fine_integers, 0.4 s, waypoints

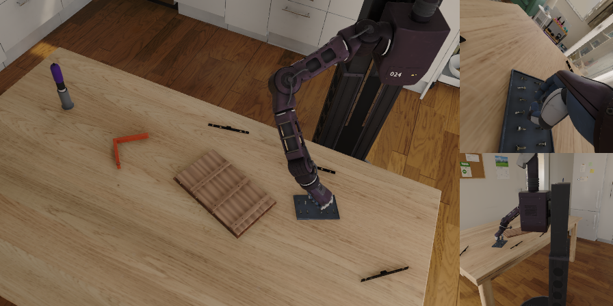R 456 -272 21, 0 0 -100, 42 91 0, 2, tips 14 29 90, 15 50 92, 6 36 62, -8 34 55, -18 33 50. Base. Camera 1180 -642 1208, -62 4 -79, 0 100 6
45583,-27233,2103,-6790,-30639,8,166,1446,2899,9012,1501,5013,9192,559,3637,6183,-796,3360,5508,-1818,3314,5017,0,0,0

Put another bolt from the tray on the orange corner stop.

44296,-26719,452,-6658,-30662,-11,153,1449,2914,9067,1458,5003,9187,557,3639,6164,-798,3353,5504,-1809,3314,5027,-2,-4,0
